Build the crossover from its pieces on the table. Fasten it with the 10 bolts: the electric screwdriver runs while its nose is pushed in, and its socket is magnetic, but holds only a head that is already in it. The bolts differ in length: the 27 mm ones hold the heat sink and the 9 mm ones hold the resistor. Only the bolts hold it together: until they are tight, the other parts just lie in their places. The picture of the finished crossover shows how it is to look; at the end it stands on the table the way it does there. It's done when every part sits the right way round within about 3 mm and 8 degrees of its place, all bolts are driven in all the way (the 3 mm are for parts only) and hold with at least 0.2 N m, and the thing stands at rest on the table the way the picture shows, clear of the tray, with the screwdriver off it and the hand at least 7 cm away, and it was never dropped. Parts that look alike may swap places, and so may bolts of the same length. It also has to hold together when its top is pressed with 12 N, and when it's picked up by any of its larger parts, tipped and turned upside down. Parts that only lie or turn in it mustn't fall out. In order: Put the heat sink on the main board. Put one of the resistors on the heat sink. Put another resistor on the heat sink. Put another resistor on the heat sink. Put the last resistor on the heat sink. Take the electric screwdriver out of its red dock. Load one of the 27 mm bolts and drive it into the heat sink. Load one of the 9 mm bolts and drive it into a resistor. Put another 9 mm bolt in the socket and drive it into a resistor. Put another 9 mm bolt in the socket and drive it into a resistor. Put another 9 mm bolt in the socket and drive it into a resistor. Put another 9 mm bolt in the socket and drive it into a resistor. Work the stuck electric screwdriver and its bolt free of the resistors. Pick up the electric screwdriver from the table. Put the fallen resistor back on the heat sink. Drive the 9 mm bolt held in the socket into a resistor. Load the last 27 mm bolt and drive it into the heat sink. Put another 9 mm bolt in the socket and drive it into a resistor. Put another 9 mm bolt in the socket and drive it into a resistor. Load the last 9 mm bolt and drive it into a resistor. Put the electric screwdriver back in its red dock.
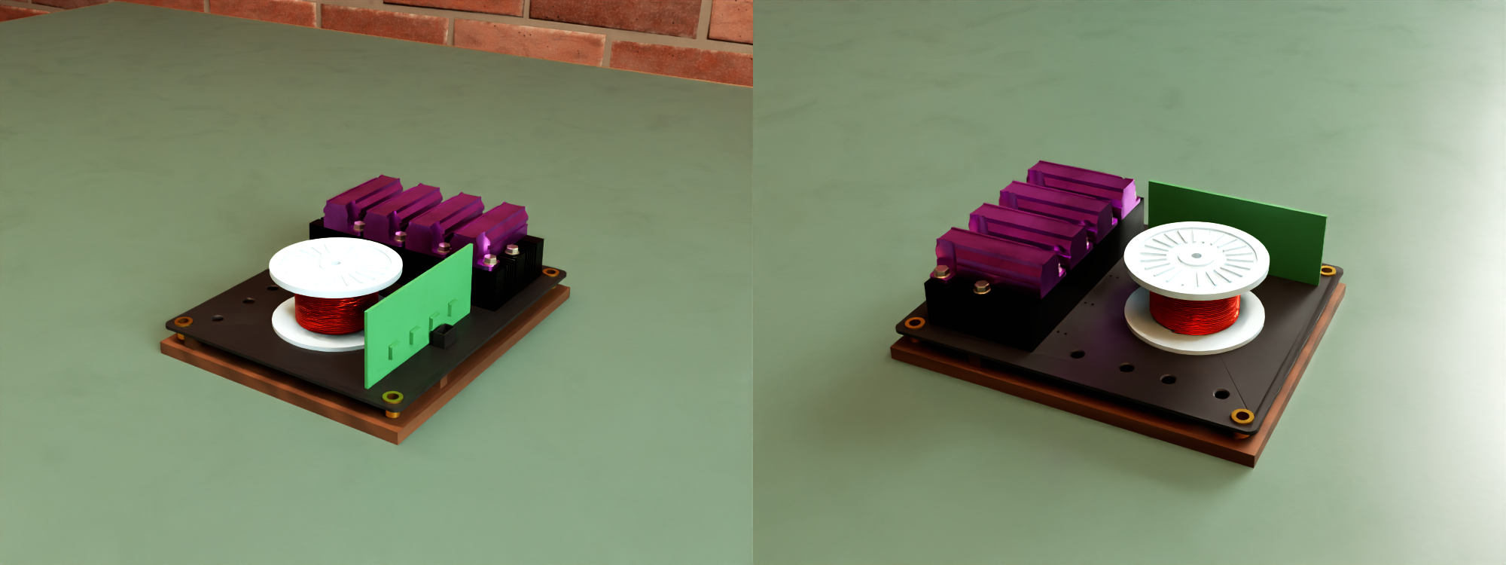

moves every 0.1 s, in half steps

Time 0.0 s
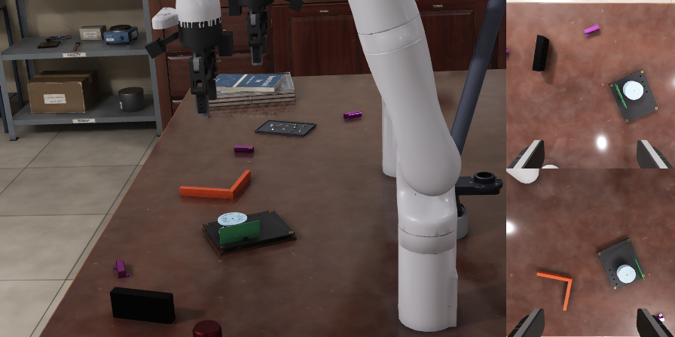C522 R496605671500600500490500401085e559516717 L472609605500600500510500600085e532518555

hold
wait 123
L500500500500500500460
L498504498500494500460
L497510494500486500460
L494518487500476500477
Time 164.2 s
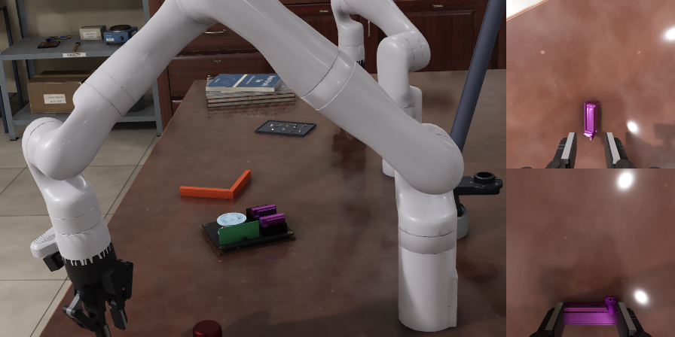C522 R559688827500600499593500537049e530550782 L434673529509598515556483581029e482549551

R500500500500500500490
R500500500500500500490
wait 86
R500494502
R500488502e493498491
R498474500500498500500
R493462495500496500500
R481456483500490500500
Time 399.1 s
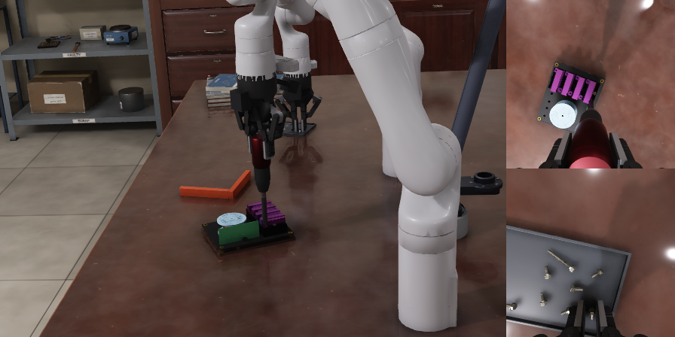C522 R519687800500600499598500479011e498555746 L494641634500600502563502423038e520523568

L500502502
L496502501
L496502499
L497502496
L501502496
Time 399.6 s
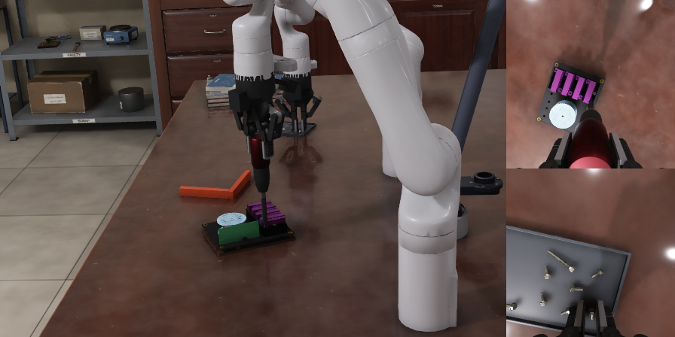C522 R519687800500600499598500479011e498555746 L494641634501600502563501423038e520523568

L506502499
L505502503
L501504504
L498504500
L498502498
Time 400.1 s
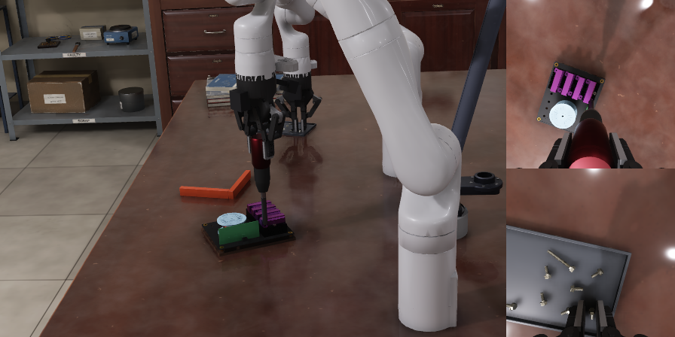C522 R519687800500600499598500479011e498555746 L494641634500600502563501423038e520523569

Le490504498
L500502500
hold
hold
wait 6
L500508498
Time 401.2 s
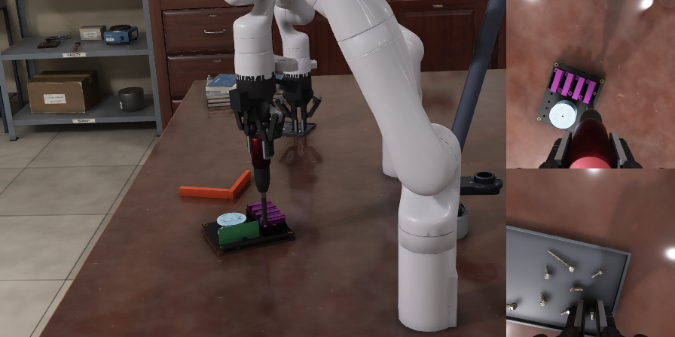C522 R519687800500600499598500479011e498555746 L494641634500600502563501423038e519524568

L501514496
L501516496
L502512498
hold
L501510496
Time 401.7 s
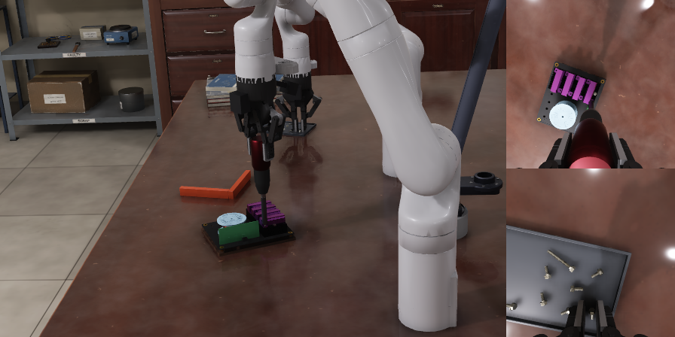C522 R519687800500600499598500479011e498555746 L494642634500600503563502423038e519524568

L501510494
L503510491
L505510495
L504508499
hold
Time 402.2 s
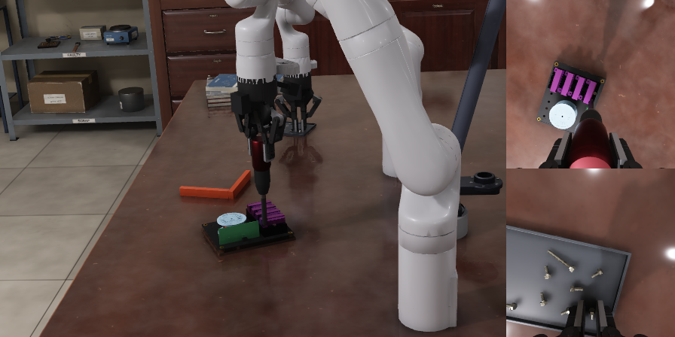C522 R519687800500600499598500479011e498555746 L494642633499600503563503423038e520523568

L502508498
L500504498
L500496498
L500494500
L502496500
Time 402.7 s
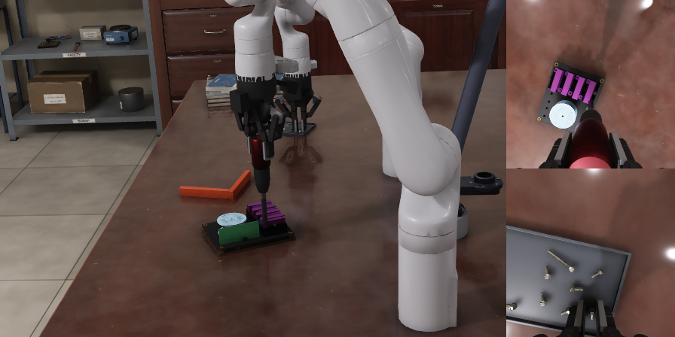C522 R519687800500600499598500479011e498555746 L494641633500600502563502423038e520523568

hold
hold
hold
hold
hold
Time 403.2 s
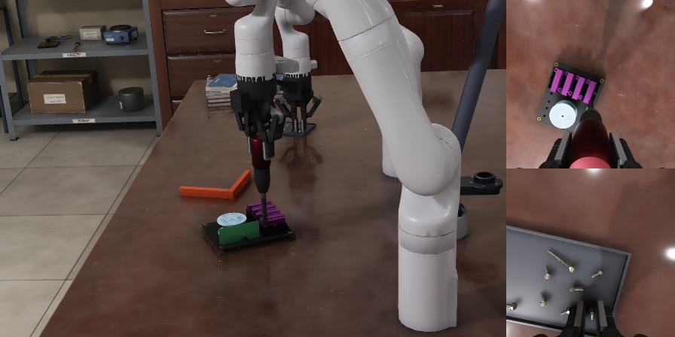C522 R519687800500600499598500479011e498555746 L494641634500600502563502423038e520523568

hold
hold
hold
hold
hold
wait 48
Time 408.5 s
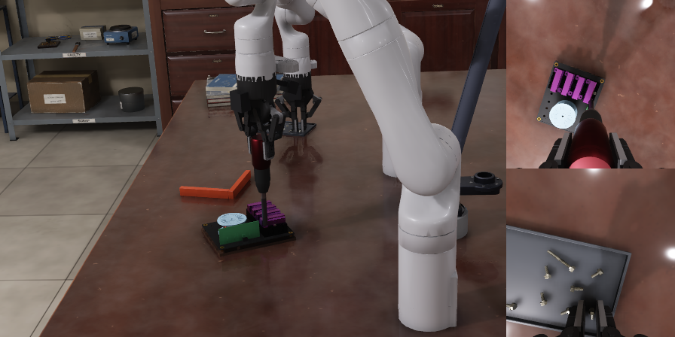C522 R519687800500600499598500479011e498555746 L494641634500600502563502423038e520523568

L500500500
L500504500
L500510500
L502516498
L502516498
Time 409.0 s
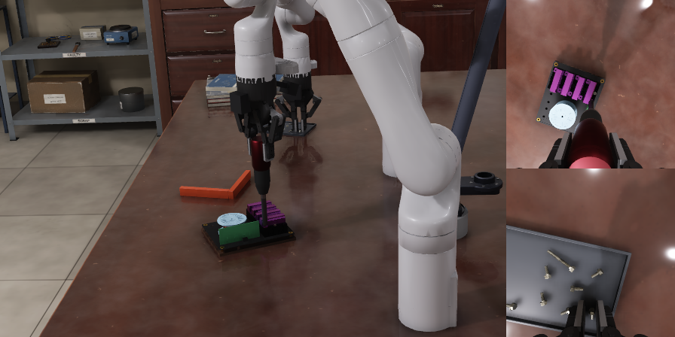C522 R519687800500600499598500479011e498555746 L494642634500600502563501423038e519524568

hold
hold
hold
hold
L502512498e506500511
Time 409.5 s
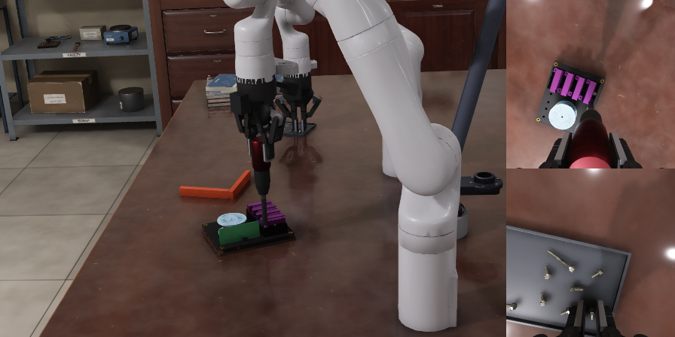C522 R519687800500600499598500479011e498555746 L494643634500600502564501423038e519524568

L502516498
L502516498
L502518498
hold
R502504500500500500495
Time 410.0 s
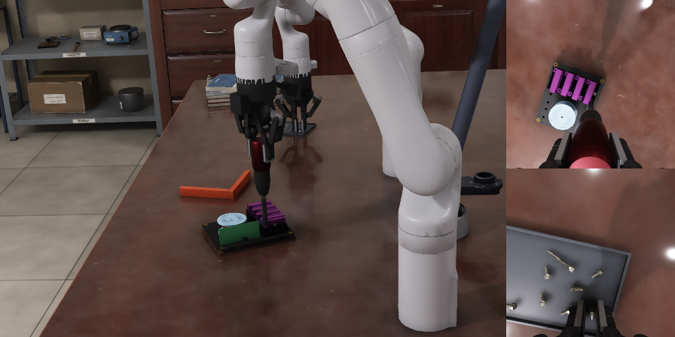C522 R519687800500600499598500479011e498555746 L494643634500600502564501423038e520523570

L502518498
hold
R500504500 L502518498
hold
hold
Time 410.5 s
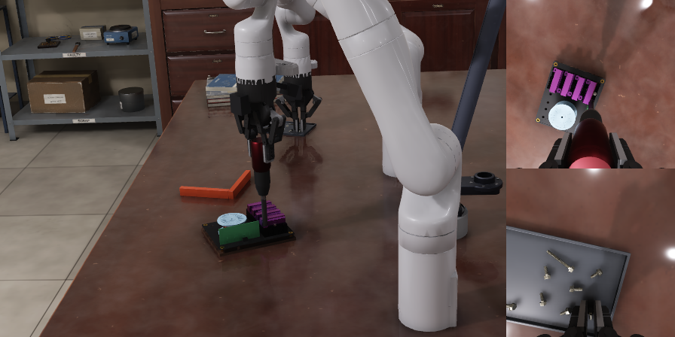C522 R520687800500600499598500479006e498555746 L494643634500600502564501423038e520523570

R500502500 L502518498
R500498500
R500492500
R496486503 L502518498
R491484507
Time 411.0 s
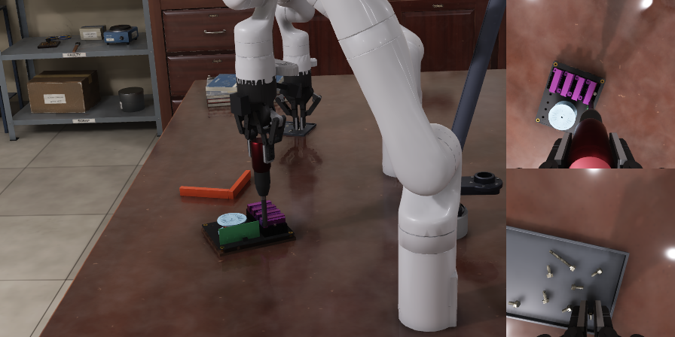C522 R519685801500600499598500479006e499554746 L494643634500600502564501423038e520523570

R486486512
R482488517
R479494523 L502518498
R476498526
R476500526
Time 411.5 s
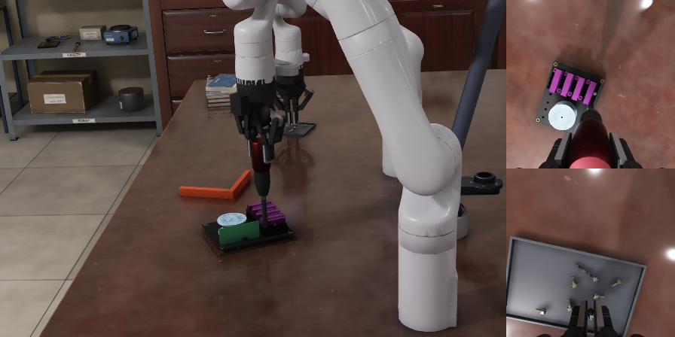C522 R514683806500600499598500479006e498555746 L494643634500600502564501423038e520523570

R474502526e485522506
R476502526
R474502526
R476502526
R477502524
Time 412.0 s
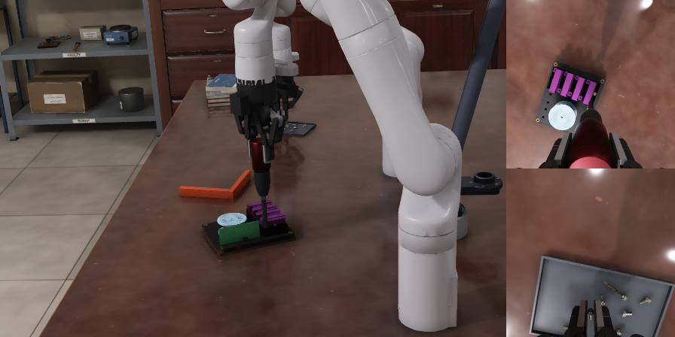C522 R508684812500600499598500480006e495560748 L494643634500600502564501423038e520523570

R483506519
R486510514
R491514509
R495512505
R498512502
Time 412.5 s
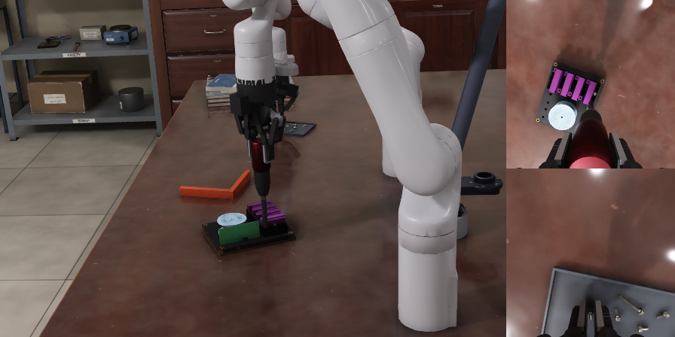C522 R505687815500600499598500479006e493564751 L494643634500600502564501423038e520523570

R498506502
hold
R500500500500500500505
hold
hold
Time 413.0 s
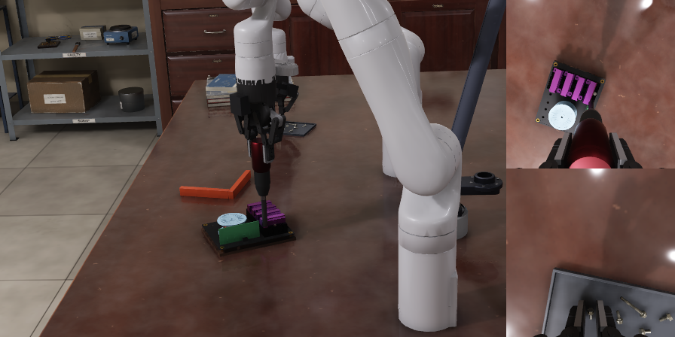C522 R505687816500600499598500479011e493564751 L494643634500600502564501423038e520524570

hold
R500500498
R498500490
R498500484
R495498481
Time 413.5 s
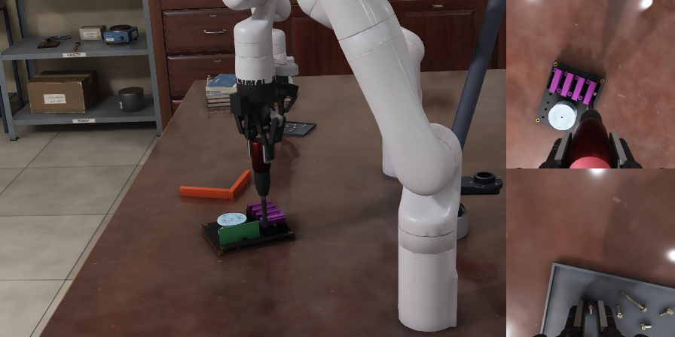C522 R504687814500600499598500479011e493563750 L494643634500600502564501423038e520524570

R498498484
R498500490
R500502498500500500497
R498504498500500500506
R500506500
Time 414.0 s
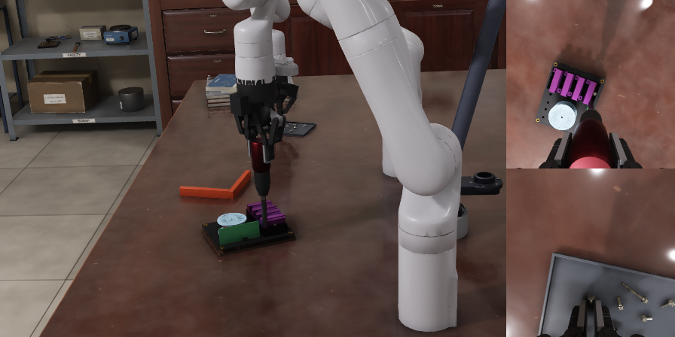C522 R504687812500600499598500479006e493563748 L494643634500600502564501423038e520524570

hold
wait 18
R502506500500500500495
hold
hold
hold
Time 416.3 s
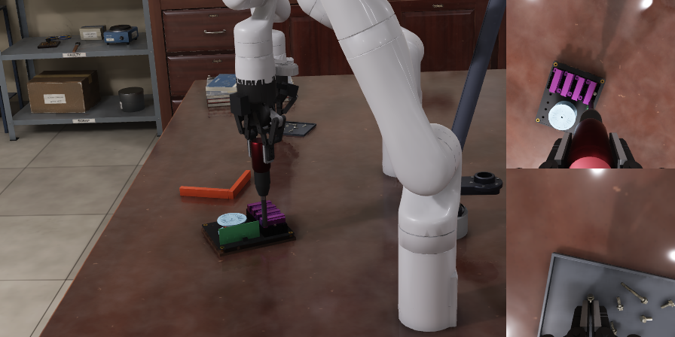C522 R504687812500600500598500479002e493563748 L494643634500600502564501423038e520524570

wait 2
R500500500
R500488500
R500476500
R498466500
R500474498
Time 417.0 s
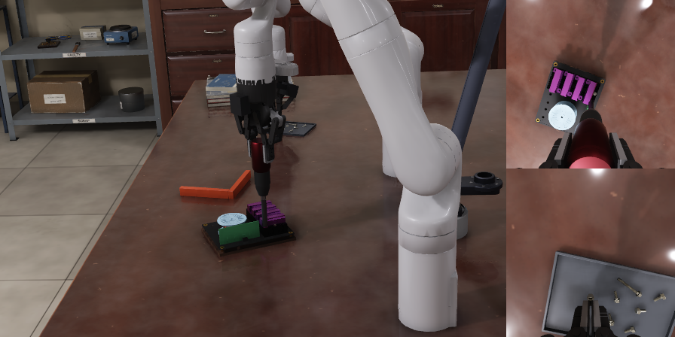C522 R504683812500600500598500479002e494560747 L494643634500600502564501423038e520524570

R500486498
R500498500
hold
hold
R500500500
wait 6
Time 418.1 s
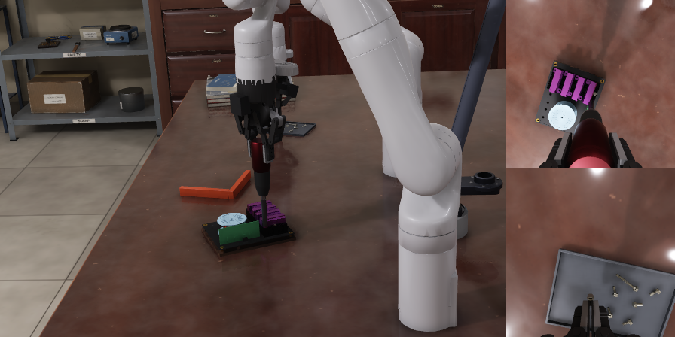C522 R504681812500600499598500479002e495559746 L494643634500600502564501423038e520524570

hold
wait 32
R499500494500496498500e495504493
R497498482498488498500
R492498463495474497500
R490496445493462497500
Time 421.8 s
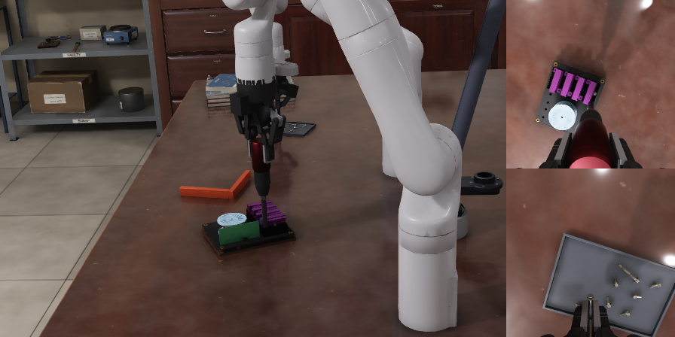C522 R503681808501600498599499489002e495558744 L494643634500600502564501423038e520524570

R485496425489448496500
R485496415487440496500e506478459
R482494408485434496500
R485496399483432496500
R484494397482432499500
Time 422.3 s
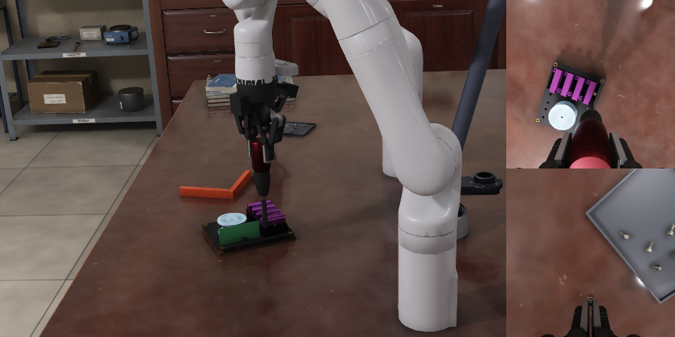C522 R499680783508599488588498548002e498551733 L494643634500600502563501423038e520524570

R486494397482434499500
R485492399480434503500e517478465
R483492401478434503500
R485494403478434503500
R483496403477434506500
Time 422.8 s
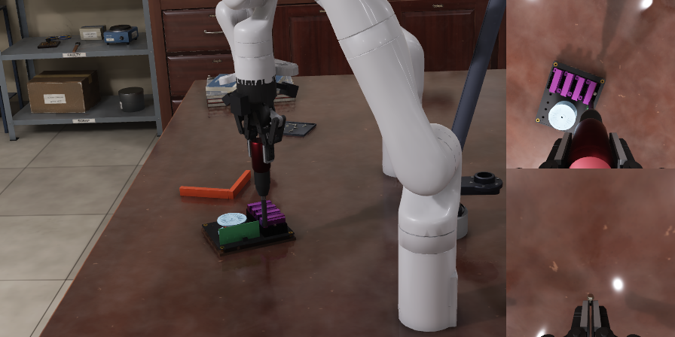C522 R495678757517596478544513589002e502545724 L494643634500600502563501423038e520524570

R483496403475436508500
R483494403475436510500
R483492401476436512500e510490484
R485492399474438512500
R484494397472438512500
